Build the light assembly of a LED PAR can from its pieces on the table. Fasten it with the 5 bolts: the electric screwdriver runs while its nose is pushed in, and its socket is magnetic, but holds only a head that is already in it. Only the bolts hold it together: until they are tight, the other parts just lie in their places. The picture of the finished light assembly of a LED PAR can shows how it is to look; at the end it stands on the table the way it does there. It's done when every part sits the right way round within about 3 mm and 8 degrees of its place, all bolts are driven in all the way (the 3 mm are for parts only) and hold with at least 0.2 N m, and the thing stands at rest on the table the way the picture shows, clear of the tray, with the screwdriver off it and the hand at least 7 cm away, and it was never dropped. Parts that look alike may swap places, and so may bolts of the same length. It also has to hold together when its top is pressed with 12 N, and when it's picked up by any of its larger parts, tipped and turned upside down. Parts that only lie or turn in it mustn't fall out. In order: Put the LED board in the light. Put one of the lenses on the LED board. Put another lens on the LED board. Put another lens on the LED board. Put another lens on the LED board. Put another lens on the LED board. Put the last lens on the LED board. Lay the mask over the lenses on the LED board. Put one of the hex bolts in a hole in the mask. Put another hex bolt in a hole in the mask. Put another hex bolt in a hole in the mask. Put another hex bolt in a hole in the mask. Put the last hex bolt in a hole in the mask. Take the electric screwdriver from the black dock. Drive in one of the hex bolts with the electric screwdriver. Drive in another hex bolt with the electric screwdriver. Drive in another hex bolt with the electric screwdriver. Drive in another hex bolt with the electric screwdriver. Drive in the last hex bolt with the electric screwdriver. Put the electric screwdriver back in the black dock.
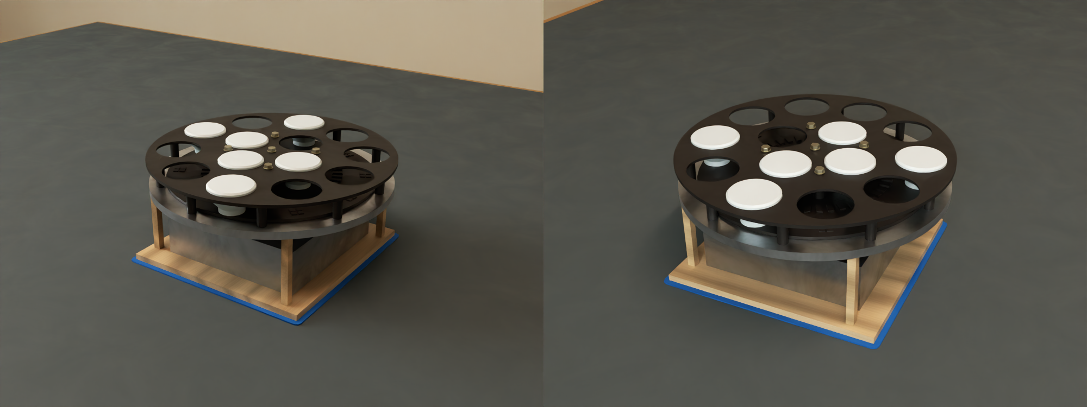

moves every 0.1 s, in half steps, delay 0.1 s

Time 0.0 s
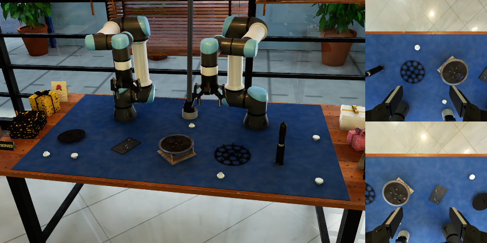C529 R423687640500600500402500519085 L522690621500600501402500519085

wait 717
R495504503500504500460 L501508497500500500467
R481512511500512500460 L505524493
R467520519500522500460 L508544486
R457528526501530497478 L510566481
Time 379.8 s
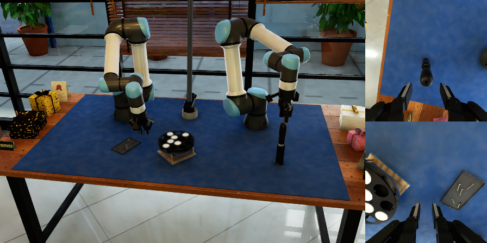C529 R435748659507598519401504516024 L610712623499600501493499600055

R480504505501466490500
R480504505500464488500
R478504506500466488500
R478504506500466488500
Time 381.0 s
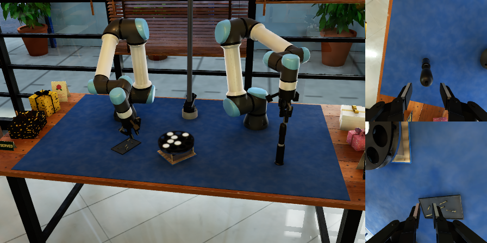C529 R422751662516595528424529442024 L610712623499600501493499600055

R481508504497468486500
R481508504497466486500
R480508505496466484500
R480508505494468485500
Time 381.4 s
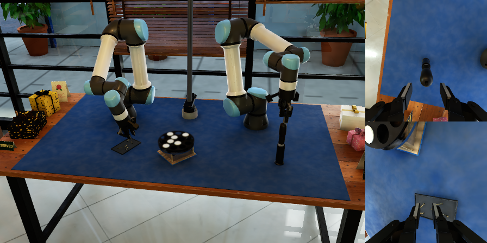C529 R417753663519593530446536424024 L610712623499600501493499600055

R480508505494468485500
R481508504496468484500
R480508505496468484500
R480508505494468485500
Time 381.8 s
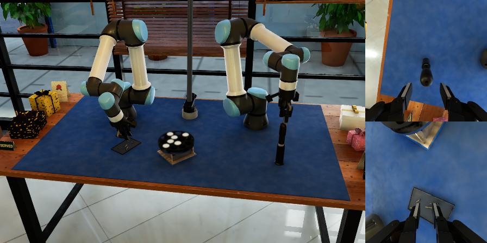C529 R412755664524592532474537411024 L610712623499600501493499600055

R481510504493468483500
R484510504493468483500
R481510504493468483500
R480510502493470483500
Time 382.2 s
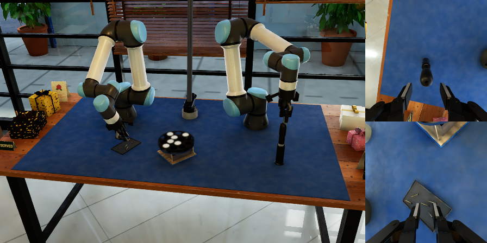C529 R409757665527591533498534406024 L610712623499600501493499600055

R480510502491470484500
R481510504490470483500
R480512505490468483500
R479512503490468483500
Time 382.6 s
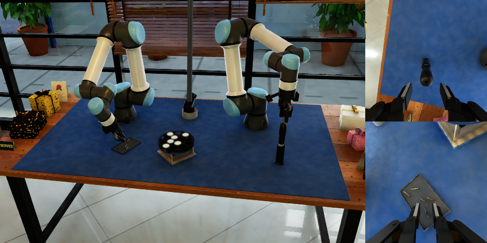C529 R405759665531589534525527407024 L610712623499600501493499600055

R479510503490470483500
R480510505490472483500
R480514505488470484500
R480514505487470482500
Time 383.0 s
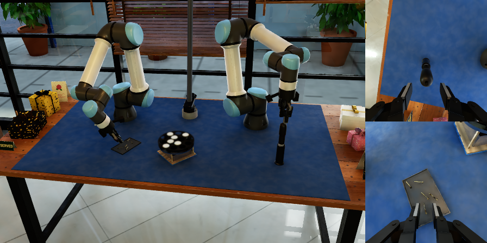C529 R400762666536587534552512415024 L610712623499600501493499600055

R483512503488472484500
R489514501490478487500
R494518501495486491500
R496516500497494495500
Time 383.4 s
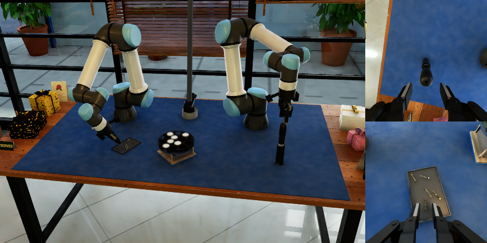C529 R397766667539585535566501425024 L610712623499600501493499600055

hold
R500502500
hold
hold
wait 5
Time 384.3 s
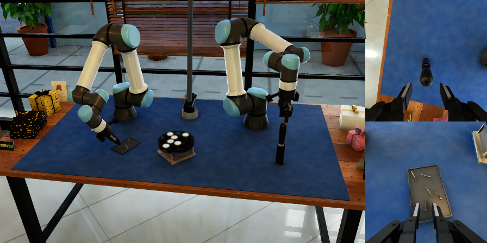C529 R396767667539585534566500425024 L610712623499600501493499600055

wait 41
R500500500500500500493
R501506502500498500500
R505516504501496502500
R505522504
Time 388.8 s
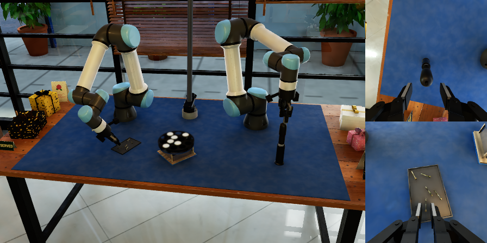C529 R397768667539585535567500426017 L610712623499600501493499600055

R504524502
R501520502500498500500
R501516502
R500510500
